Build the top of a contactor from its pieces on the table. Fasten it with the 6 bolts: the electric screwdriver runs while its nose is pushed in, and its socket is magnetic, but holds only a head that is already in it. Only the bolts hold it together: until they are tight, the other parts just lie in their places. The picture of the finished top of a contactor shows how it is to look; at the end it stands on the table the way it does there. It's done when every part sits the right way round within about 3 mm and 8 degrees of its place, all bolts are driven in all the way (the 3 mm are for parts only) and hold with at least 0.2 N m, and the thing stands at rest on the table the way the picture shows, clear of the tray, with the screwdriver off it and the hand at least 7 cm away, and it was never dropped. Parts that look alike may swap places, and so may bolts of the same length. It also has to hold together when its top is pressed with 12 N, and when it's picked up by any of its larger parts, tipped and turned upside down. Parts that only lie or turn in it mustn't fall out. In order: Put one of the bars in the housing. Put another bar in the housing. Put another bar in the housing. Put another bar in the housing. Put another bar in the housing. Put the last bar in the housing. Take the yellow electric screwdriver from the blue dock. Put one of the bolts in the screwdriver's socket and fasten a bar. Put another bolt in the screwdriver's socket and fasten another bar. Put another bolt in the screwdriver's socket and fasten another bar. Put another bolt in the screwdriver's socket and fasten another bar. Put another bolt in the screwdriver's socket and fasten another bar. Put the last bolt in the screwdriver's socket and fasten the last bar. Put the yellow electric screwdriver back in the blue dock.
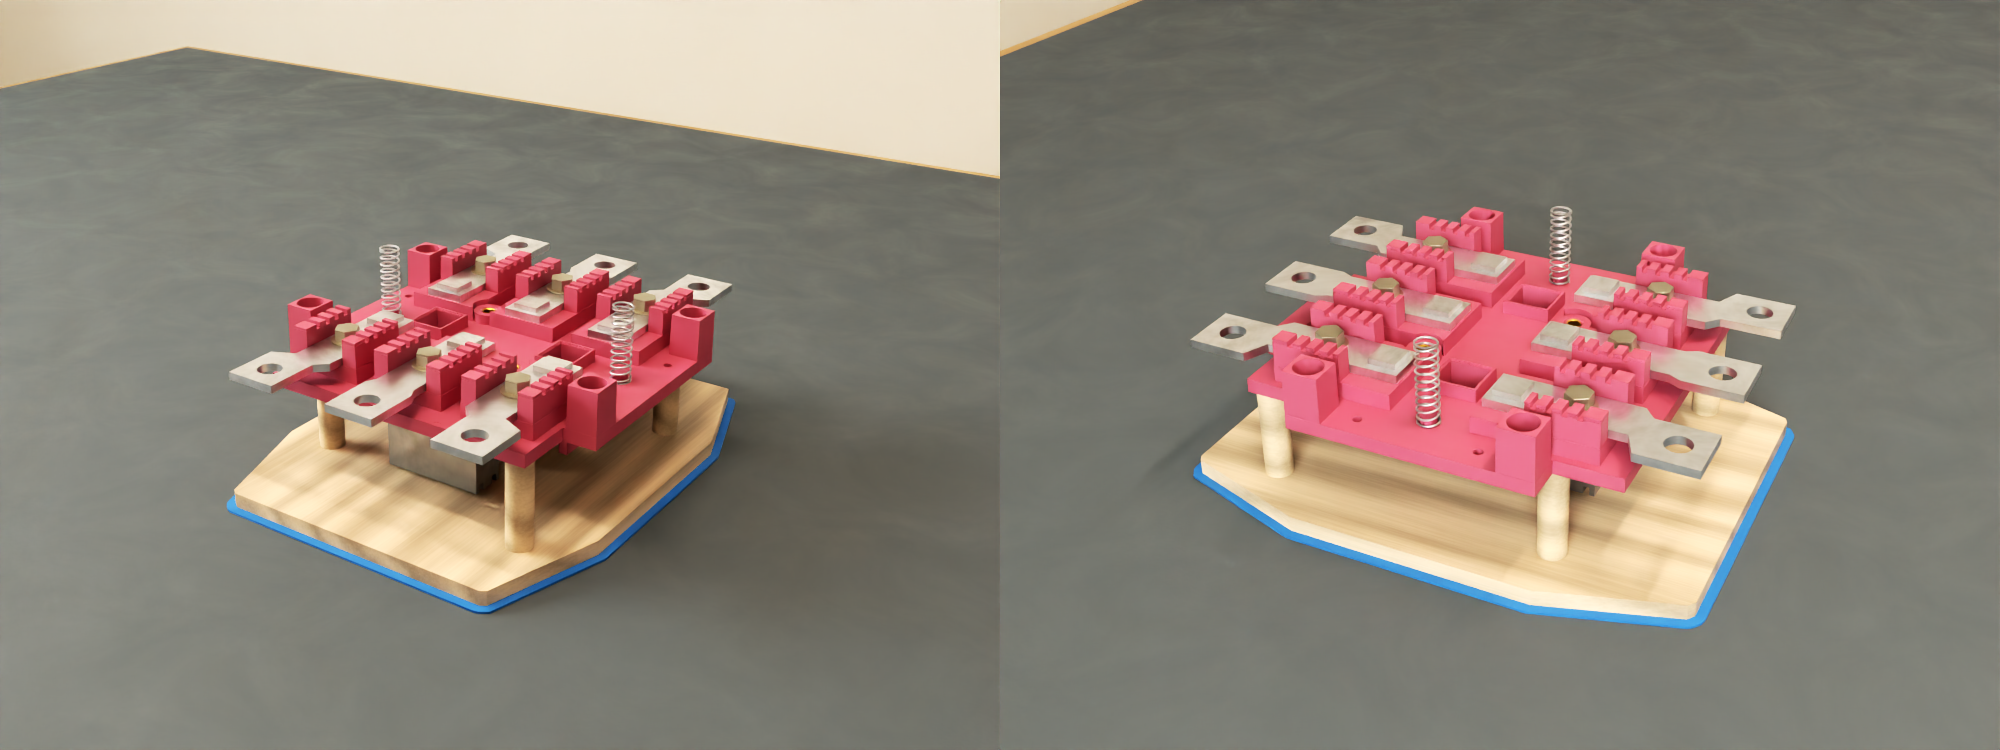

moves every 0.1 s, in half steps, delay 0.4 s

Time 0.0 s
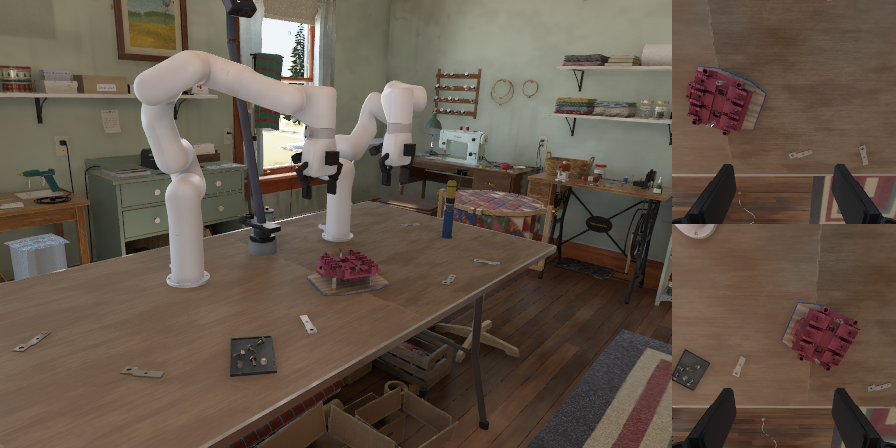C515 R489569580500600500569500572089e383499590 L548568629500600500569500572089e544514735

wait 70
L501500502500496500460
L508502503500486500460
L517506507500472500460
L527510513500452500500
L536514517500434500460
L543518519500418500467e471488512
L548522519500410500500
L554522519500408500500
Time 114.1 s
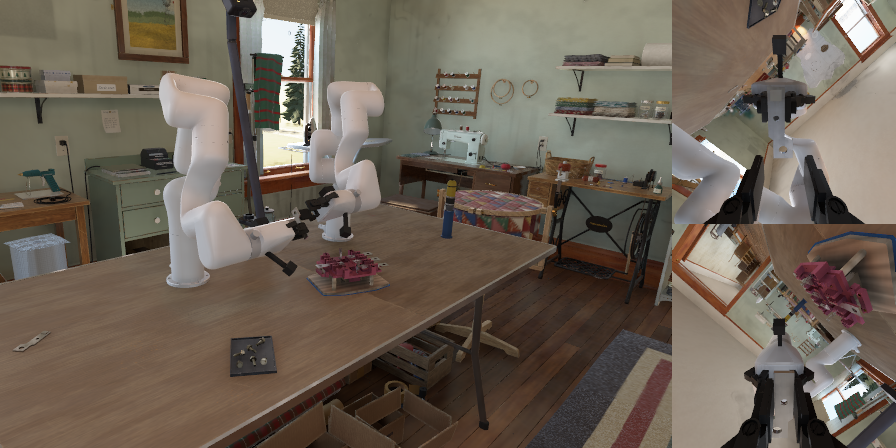C515 R477589563569500573448571549019e412504575 L480578577430499428551429451040e509501693

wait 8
L496500498500502500500
L492500494498502501500
L487500488498502501500
L480500483497504503500
L479498481
L483502486498502501500
L488500486
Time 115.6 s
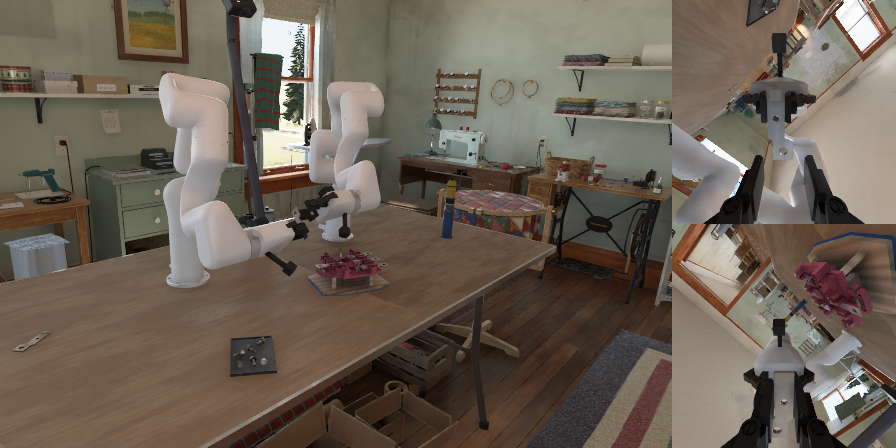C515 R477589563569500573448571548019e412504575 L479578576430498429551429451040e509502692

L492502491
L495498494
hold
hold
L500500500500500500469
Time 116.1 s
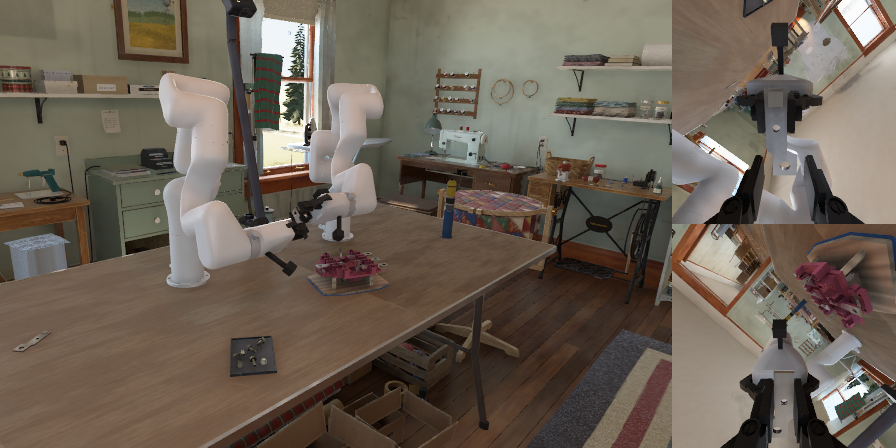C515 R477589563569500573448571548019e412504575 L475578572428496430551429451040e509503687

hold
hold
hold
hold
hold
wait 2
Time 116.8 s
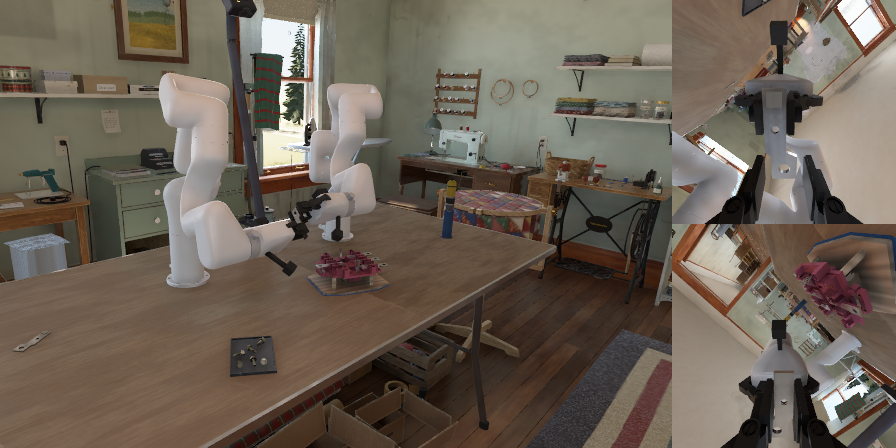C515 R477589563569500573448571548019e412504575 L475578572428496430551429451034e509503687

hold
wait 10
R500500500500500500521
hold
hold
hold
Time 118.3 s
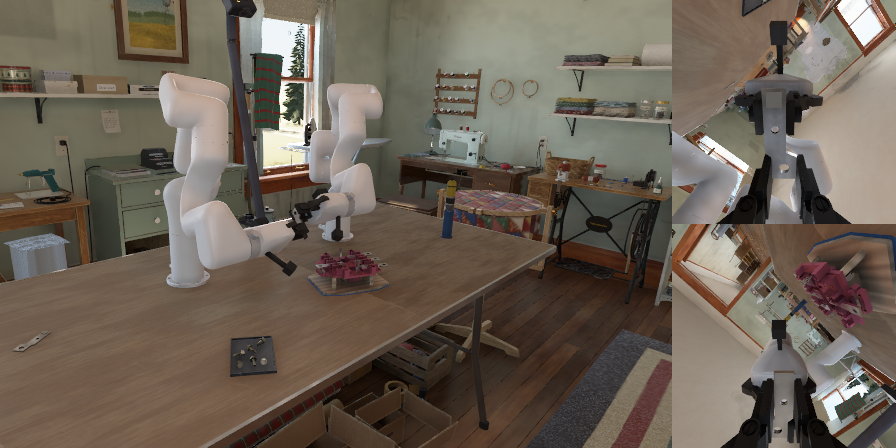C515 R477589563569500573448571548019e412504575 L475578572428496430551429451023e509503687

hold
hold
L501500502
R496500495 L504500505
R491498489501500502500 L509500508
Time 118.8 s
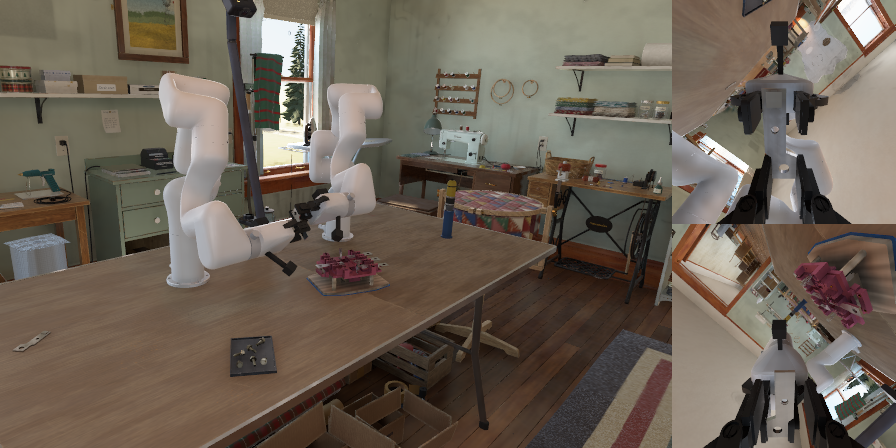C515 R477589563569500573449571548040e412504575 L475578572428497430551429451023e509503687

R479500479502500506500 L516500515504502499500
R464502468505500515500 L524504522512502495500
R446502457509502529500 L528508523521504490500
R431502448514504541500 L530516522529506485500
R416504440519506555500 L530524519541506480500
R406506441521508564500 L529532512550506475500
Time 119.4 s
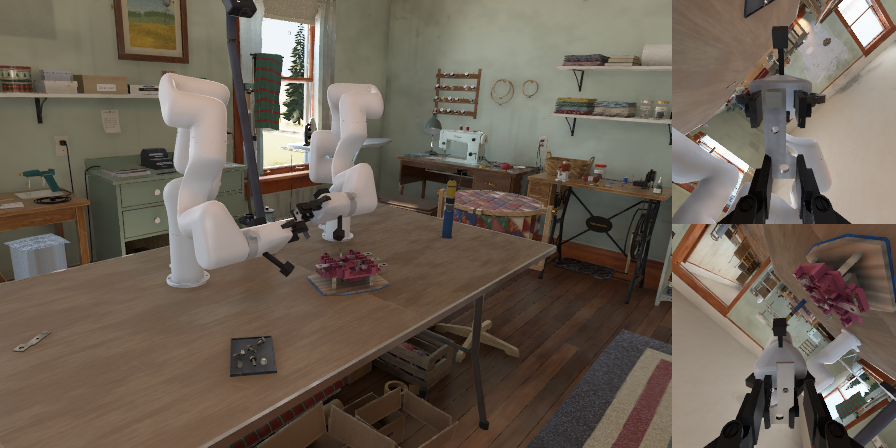C515 R475589560569501573447569549040e412504574 L476578574428498431551430450023e509503688

R403508444521512567500 L524532506551506474500
R402512448521516567500 L521536503553504473500
R399510448519520568500 L518538500552500471500
R399510450520522565500 L517540496550498470500
R397510449517526565500 L516542497550498469500
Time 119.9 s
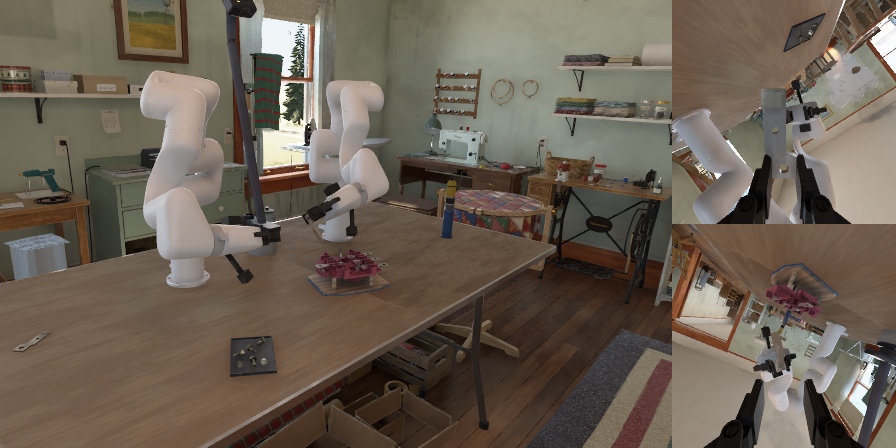C515 R456590547568519571428536560040e404502574 L484584579427528438539442428023e508500696

R398512453518530564500 L514542498549496468500
R401512453516532561500 L514542498548494466500e489512460
R400514455514536559500 L513542497548494466500
R398514456511538559500 L513542497546494465500
R395514456511542559500 L510544496545492463500
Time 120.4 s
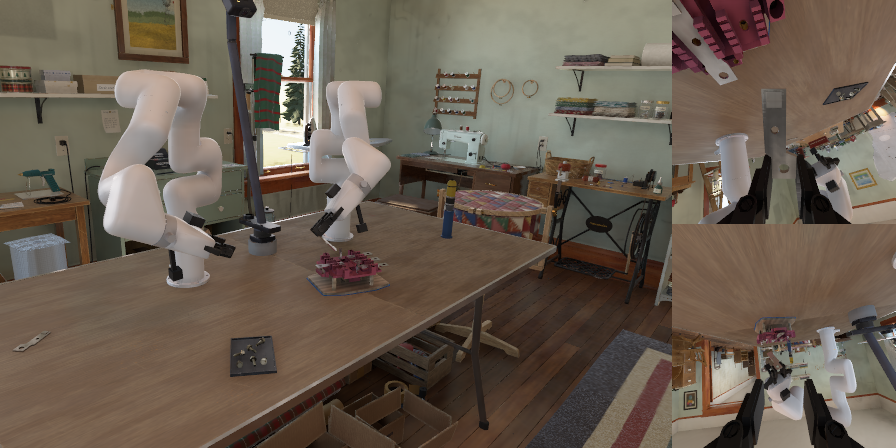C515 R430593534562546564437481575040e395500577 L489594579439569461528473408023e507501693

R399514458509544556500 L509544498544492465500
R397514457508548554500 L510546499542492463500
R397516457505550551500 L510546499535492467500
R398520456504552550500e518502487 L506544498526494475500
R399522458501554547500 L506536498515496484500
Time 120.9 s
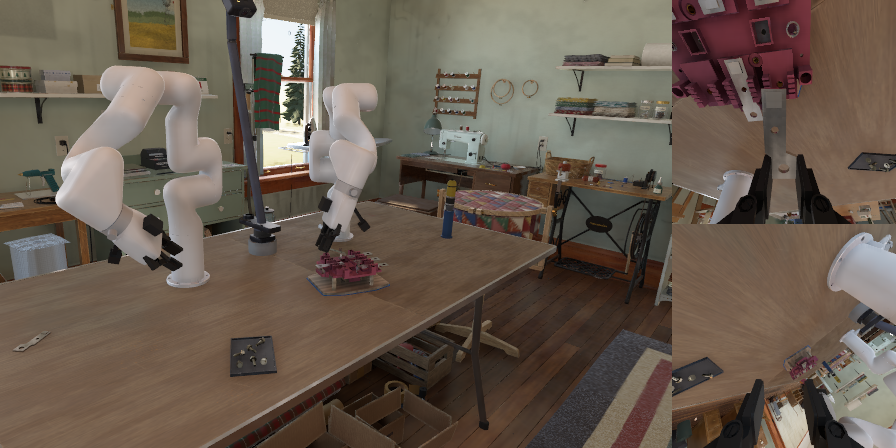C515 R403597522551569552485448584040e390500579 L493605578466594493530504405023e504506680

R397524457500556545500 L504526499509498492500
R393526456497560542500 L500514500
R402530458494558539500
R395536461492562539500
R399542463489562536500
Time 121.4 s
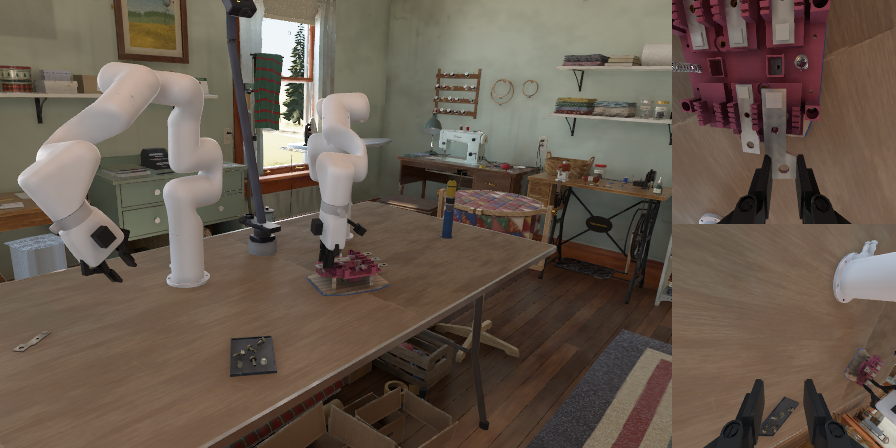C515 R376601511535587535547451573040e392500577 L495616577490598518540521411023e499516665

R405550464486562533500
R415556466485560529500
R428560469484554524500
R445558476485544519500
R468546485489528512500
